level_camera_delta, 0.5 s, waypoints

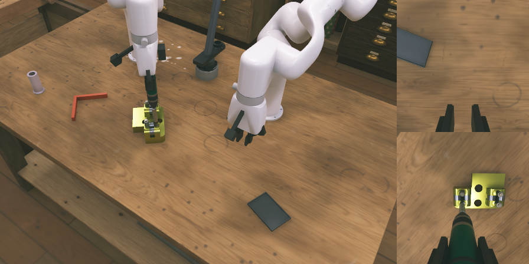R -148 680 881, 0 100 1, -11 -1 99, 35. L 141 756 712, 0 100 0, -83 0 56, 21. Camera 947, 0 72 69, 100 -1 0

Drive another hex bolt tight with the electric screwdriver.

R500510502500500500465 L500499500
